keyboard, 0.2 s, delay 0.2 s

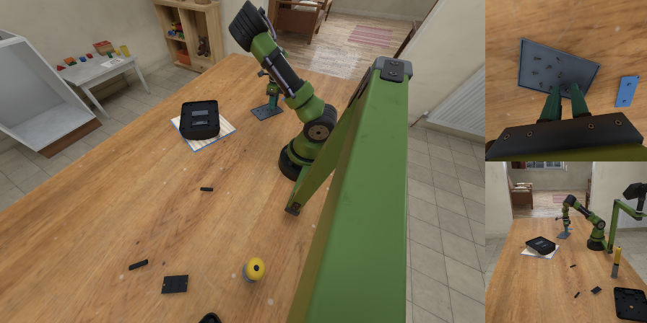R 156 498 716, 4 100 -2, 52 0 86, 22. Camera 537, 0 81 59, 100 0 0

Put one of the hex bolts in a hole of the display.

> f2
